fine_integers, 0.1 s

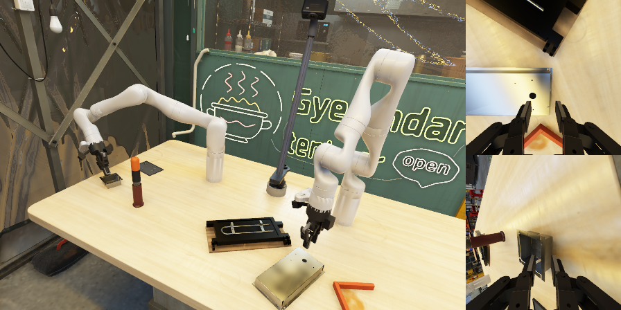R 366 -773 810, 24 64 -73, -26 -68 -69, 24. L 397 231 866, 0 0 -100, -92 39 0, 38. Camera 1173 251 1484, -83 -36 -42, -43 90 8
36581,-77312,81031,-23521,4272,-1627,2430,39706,23123,86645,17325,-26175,37,3850

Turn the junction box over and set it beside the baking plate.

36617,-77056,80750,-23535,4281,-1629,2429,39709,23121,86648,17325,-26175,39,3850
